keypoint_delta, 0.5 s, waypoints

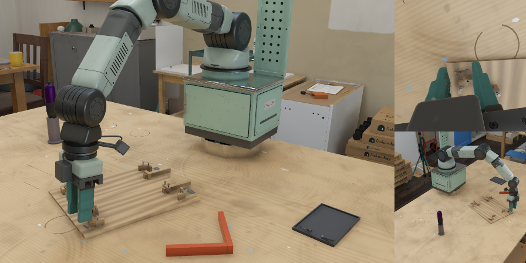R -233 429 726, -7 100 -6, -68 -1 73, 33. Camera 485, 1 33 95, 100 -2 0

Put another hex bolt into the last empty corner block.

R505534505500499498497500495
